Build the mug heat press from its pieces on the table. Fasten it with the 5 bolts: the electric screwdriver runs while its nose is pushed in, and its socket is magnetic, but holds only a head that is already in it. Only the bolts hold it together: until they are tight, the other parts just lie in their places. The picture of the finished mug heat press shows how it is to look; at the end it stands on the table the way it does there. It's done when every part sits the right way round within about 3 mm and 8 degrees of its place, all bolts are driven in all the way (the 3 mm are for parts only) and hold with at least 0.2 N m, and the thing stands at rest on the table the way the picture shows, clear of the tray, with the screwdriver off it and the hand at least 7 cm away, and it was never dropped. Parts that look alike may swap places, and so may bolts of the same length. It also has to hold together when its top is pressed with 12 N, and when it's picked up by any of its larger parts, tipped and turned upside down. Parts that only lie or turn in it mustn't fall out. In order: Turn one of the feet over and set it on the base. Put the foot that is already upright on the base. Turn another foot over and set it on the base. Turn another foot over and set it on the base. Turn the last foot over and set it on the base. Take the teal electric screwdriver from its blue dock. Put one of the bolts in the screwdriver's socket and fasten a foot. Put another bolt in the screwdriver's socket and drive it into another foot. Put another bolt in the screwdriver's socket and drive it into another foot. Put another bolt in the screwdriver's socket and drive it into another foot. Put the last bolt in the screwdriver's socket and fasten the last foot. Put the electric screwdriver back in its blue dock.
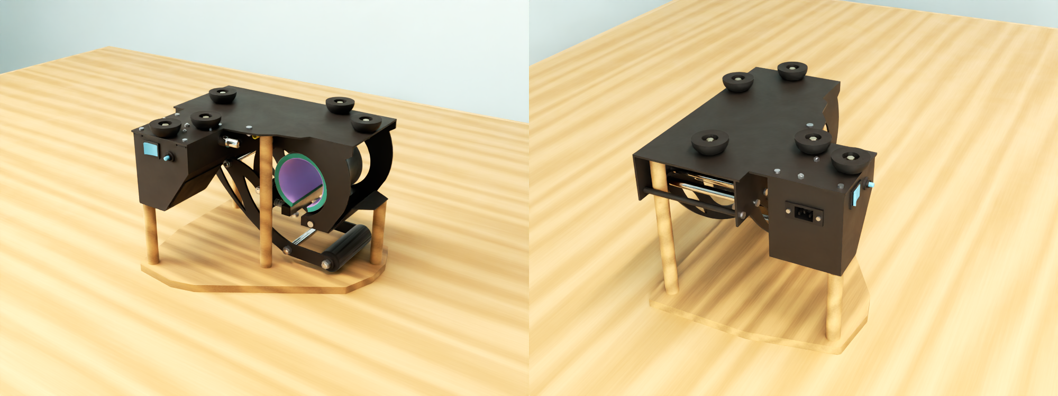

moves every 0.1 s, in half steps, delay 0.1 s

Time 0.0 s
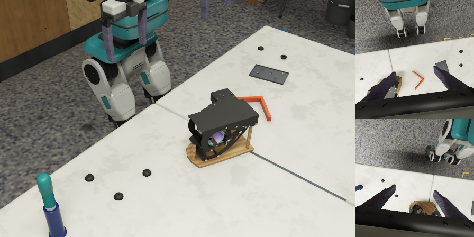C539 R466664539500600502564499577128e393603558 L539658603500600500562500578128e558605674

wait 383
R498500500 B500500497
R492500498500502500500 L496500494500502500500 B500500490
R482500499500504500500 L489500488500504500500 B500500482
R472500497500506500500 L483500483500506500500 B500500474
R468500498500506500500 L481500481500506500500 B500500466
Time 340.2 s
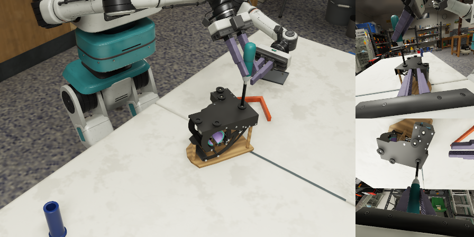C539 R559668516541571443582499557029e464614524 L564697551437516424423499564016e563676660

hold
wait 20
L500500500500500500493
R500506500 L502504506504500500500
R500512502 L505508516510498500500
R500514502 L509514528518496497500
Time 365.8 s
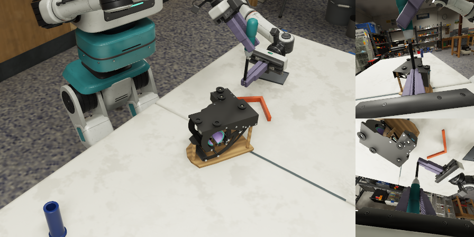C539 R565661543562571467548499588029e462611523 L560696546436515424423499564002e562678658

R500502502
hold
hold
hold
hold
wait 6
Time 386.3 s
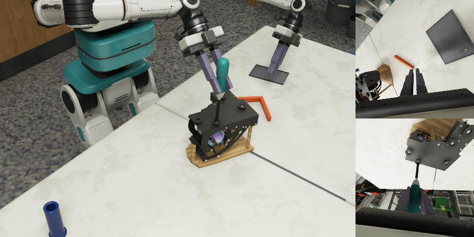C539 R538669495541571443582499557029e443613503 L597719596466586463571550550008e564661672

R498518500 L523514529501528480500
L521514531505530482500
L521514531507532484500
R500520498 L521514531507532484500
L521514529507532484500
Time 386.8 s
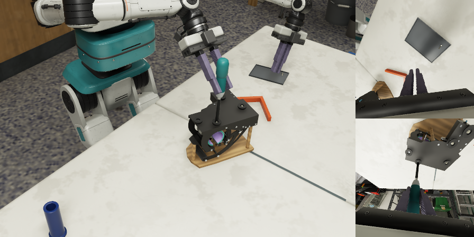C539 R538669495541570442582499557029e443613503 L603722605473593474590534527008e564659673

L521514529507532484500
L519514529507532484500
R498522498 L521512531507532484500
L521512531507532484500
L523512529507532484500
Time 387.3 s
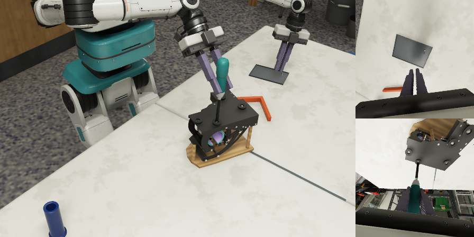C539 R538669495541570442582499557029e443613503 L608725613482597487598518499008e564659673

L523514529507532484500
L523514529507532484500
L523514529505532486500
L521512527505530486500
L519516521505524486500
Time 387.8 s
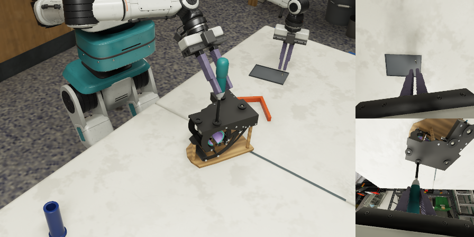C539 R538669495542570442582499557029e443613503 L614728621494600496595504469008e563657676

L513530511504514492500
L506536506
L502522502e502498498
L502506500
hold
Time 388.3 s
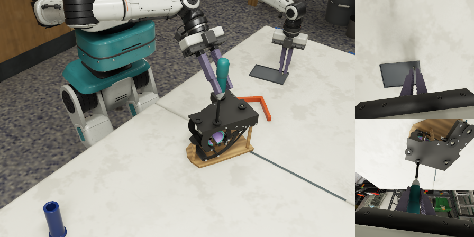C539 R538669495541571442582499557029e443613503 L616734624499600499592500461008e563656677

hold
hold
hold
hold
hold
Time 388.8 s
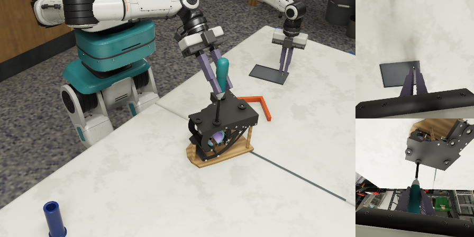C539 R538669495542570442582499557029e443613503 L616734624499600499592500461008e563656677

hold
hold
hold
hold
hold
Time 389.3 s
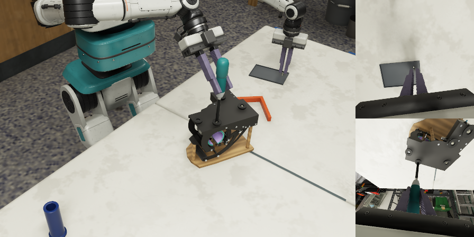C539 R538669495542570442582499557029e443613503 L616734624499600499592500461008e563656677

hold
hold
hold
hold
R498512498
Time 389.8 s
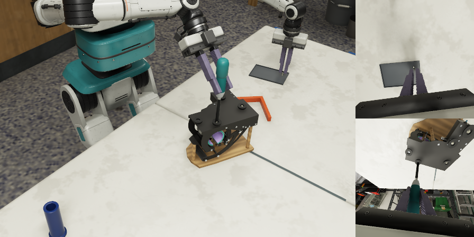C539 R538669495541570442582499557029e443613503 L616734624499600499592500461008e563656677

R498500498
R500496498
hold
R500510500
R498520500
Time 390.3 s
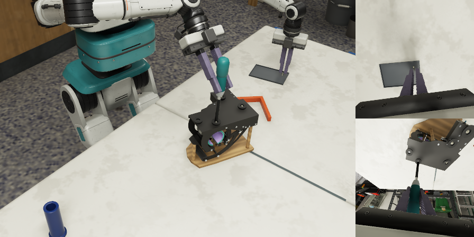C539 R538668495540571443582499557029e443613503 L616734624499600499592500461008e563656677

R500522500
R500518498
hold
hold
hold
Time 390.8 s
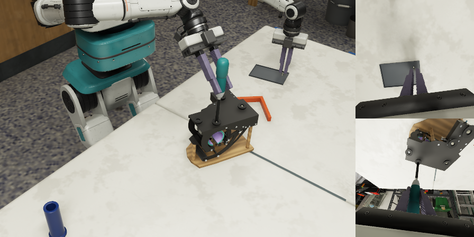C539 R538669495541570442582499557029e443613503 L616734624499600499592500461008e563656677

hold
hold
hold
hold
hold
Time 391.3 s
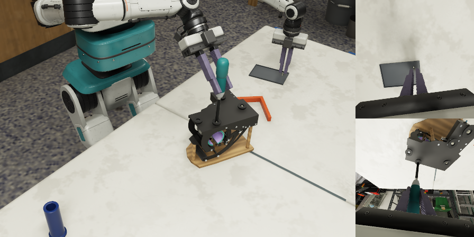C539 R538669495541570442582499557029e443613503 L616734624499600499592500461008e563656677

hold
hold
hold
hold
hold
